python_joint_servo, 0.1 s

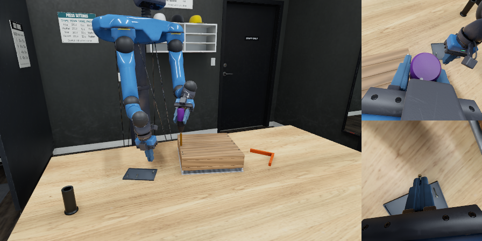R joints 26 18 79 12 -102 38, 495 -374 815, 0 22 -98, 89 44 10, 2. L joints -35 27 84 25 -67 -31, 565 -232 999, 33 -70 -63, -91 -42 0, 41. Torso joints 704. Base. Camera 1286 -963 1317, -67 68 -30, 72 70 -1
right.servo_j([0.462, 0.307, 1.376, 0.201, -1.777, 0.670])
right.gripper.move(0.002)
left.servo_j([-0.614, 0.470, 1.463, 0.434, -1.162, -0.538])
left.gripper.move(0.041)
torso.move(0.704)
base.move(0.000, 0.000, 0.000)

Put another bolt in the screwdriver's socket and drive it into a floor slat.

right.servo_j([0.486, 0.330, 1.296, 0.379, -1.846, 0.765])
right.gripper.move(0.003)
left.servo_j([-0.613, 0.468, 1.451, 0.438, -1.151, -0.544])
left.gripper.move(0.031)
